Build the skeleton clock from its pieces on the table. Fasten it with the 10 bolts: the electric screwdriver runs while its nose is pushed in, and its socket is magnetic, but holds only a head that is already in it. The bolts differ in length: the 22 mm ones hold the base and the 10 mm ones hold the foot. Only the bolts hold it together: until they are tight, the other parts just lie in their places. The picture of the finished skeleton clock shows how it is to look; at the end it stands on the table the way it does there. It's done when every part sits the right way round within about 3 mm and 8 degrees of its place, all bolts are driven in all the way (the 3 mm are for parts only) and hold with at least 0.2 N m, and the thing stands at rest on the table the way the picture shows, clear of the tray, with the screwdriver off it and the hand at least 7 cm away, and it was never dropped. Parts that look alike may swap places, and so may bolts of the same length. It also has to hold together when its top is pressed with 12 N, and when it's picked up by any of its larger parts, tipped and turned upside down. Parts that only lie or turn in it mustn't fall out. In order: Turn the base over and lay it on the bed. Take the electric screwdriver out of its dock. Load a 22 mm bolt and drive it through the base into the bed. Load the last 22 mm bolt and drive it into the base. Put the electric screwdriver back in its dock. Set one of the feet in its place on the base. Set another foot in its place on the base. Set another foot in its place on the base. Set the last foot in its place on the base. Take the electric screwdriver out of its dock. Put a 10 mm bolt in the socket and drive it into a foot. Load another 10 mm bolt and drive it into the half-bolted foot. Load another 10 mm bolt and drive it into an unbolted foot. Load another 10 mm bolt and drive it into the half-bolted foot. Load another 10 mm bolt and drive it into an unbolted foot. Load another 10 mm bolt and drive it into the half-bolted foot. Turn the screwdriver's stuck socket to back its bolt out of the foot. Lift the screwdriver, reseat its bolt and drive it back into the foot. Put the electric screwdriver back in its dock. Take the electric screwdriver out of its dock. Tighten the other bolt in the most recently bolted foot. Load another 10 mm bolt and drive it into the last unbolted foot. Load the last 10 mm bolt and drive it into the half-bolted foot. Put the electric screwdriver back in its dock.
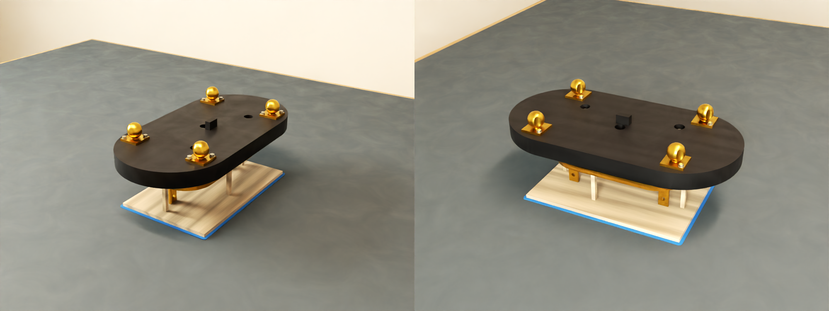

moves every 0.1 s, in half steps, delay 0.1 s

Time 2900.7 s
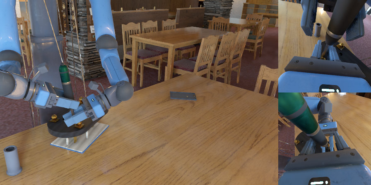C523 R448589452579542544546506411062e373569501 L439607449414537466460493592023e466558541

hold
hold
hold
hold
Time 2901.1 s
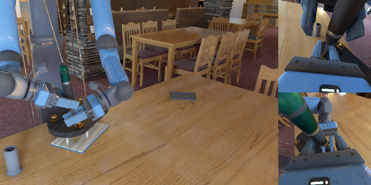C523 R448589452579542544546506411062e373569501 L439607449414537466460493592023e466558541

hold
hold
hold
hold
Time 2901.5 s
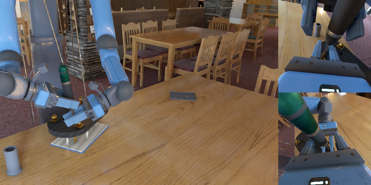C523 R448589452579542544546506411062e373569501 L439607449414537466460493592023e466558541

hold
hold
hold
hold
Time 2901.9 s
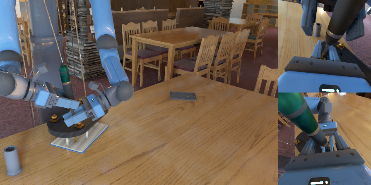C523 R448589452579542544546506411062e373569501 L439607449414537466460493592023e466558541

hold
hold
hold
hold
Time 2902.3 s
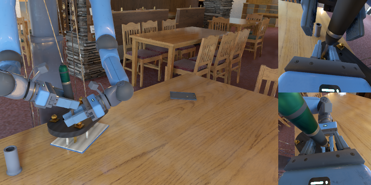C523 R448589452579542544546506411062e373569501 L439607449414537466460493592023e466558541

hold
hold
hold
hold
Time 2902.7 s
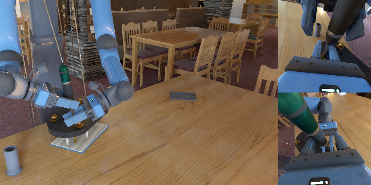C523 R448589452579542544546506411062e373569501 L439607449414537466460493592023e466558541

hold
hold
hold
hold
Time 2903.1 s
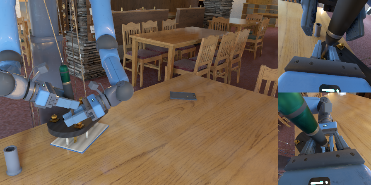C523 R448589452579542544546506411062e373569501 L439607449414537466460493592023e466558541

hold
hold
hold
hold
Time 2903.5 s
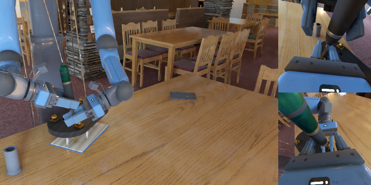C523 R448589452579542544546506411062e373569501 L439607449414537466460493592023e466558541

hold
hold
hold
L500498500498500498503
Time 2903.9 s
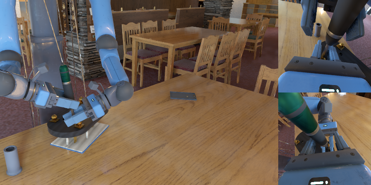C523 R448589452579542544546506411062e373569501 L439607449414537466460493592023e466558541

R498498502495500497500 L500496500491500497500
R497498507493502495500 L500498502485500496500
R495500507493502495500 L501500504485502494500
R497500505493500495500 L501500504487502494500
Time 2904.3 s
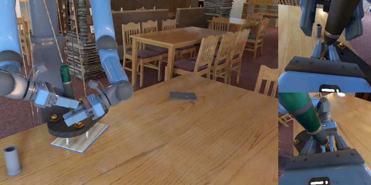C523 R447589453581541542545502411062e372570502 L439607449415537463461501592026e466560542

R497500505493500495500 L500500502
R497500505493500495500
hold
hold
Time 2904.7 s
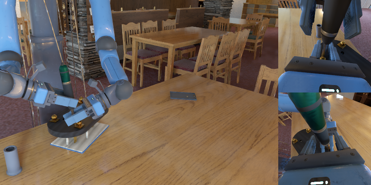C523 R447589454582540540545496411062e371571505 L439607450415537462461506592026e465561544

hold
hold
hold
hold
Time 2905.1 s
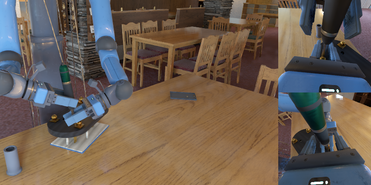C523 R447589453582540540545496411062e371571505 L439607450415537462461506592026e465561544

hold
hold
hold
hold
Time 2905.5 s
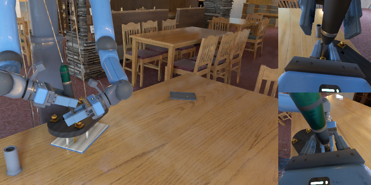C523 R447589453582540540545496411062e371571505 L439607449415537462461506592026e465561544

hold
hold
hold
hold
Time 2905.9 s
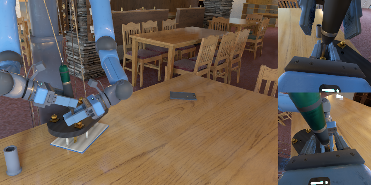C523 R447589453582540540545496411062e371571505 L439607450415537462461506592026e465561544

hold
hold
hold
hold
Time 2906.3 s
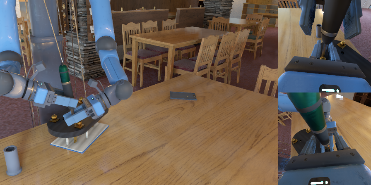C523 R447589453582540540545496411062e371571505 L439607450415537462461506592026e465561544

hold
hold
hold
hold
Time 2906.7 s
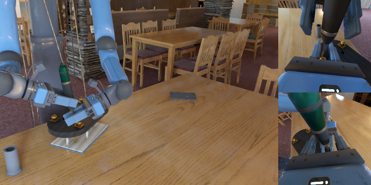C523 R447589453582540540545496411062e371571505 L439607450415537462461506592026e465561544

hold
hold
hold
hold
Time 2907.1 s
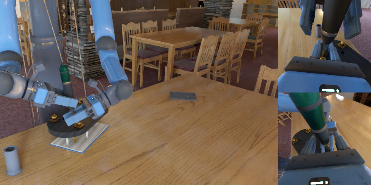C523 R447589453582540540545496411062e371571505 L439607450415537462461506592026e465561544

hold
hold
hold
hold
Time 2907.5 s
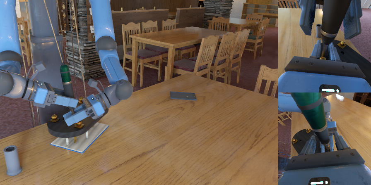C523 R447589453582540540545496411062e371571505 L439607450415537462461506592026e465561544

hold
hold
hold
hold
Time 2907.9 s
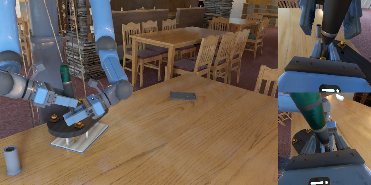C523 R447589453582540540545496411062e371571505 L439607450415537462461506592026e465561544

hold
hold
hold
hold
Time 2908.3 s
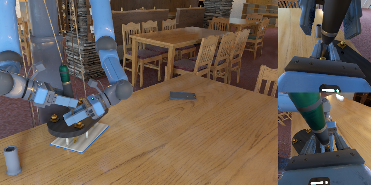C523 R447589453582540540545496411062e371571505 L439607450415537462461506592026e465561544

hold
hold
hold
hold
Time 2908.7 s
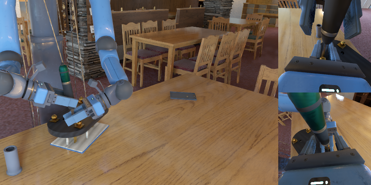C523 R447589453582540540545496411062e371571505 L439607450415537462461506592026e465561544

R498500500500500500488 L498500500500500500496
R496500501500500498500 L500502500504500497500
R496498501499500496475 L500502498506498497500
R496498501499500494500 L500500498504498497506
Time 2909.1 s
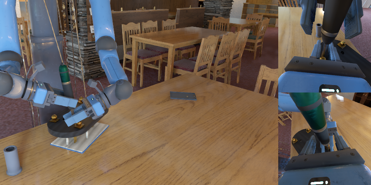C523 R446589453583540540545496411061e371571505 L439607449416539462461505592026e465561544

R496498501
hold
hold
L500498500500500500478
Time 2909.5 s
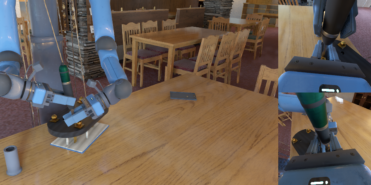C523 R446589453583538540545494411037e370571505 L439607449416540462461504592022e465561544

hold
hold
hold
hold
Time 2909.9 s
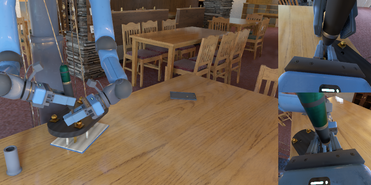C523 R446589453583538540545494411037e370571505 L439607449416540462461504592014e465561544

hold
L498500500
hold
R500500498502500500500
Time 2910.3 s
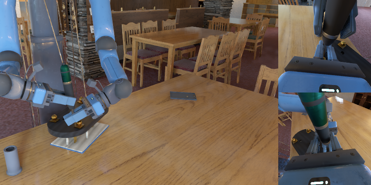C523 R446589454583538540545494411037e370571505 L439607449417540462461504592014e465561544

R501500496506500501500 L498500498498496502500
R501498492510500502500 L500500498500490502500
R501498494 L499500496500486502500
R501500496504500501500 L499500496498486502500
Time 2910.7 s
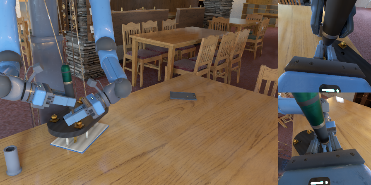C523 R446589452583537542545499411037e371571504 L439607449418540458456504590014e464562546

R500500498 L499500496498486500500
R500498498502500502500 L499500496500486500500
R501500496504500501500 L497500496500486502500
R503500495505500503500 L497500494498488502500
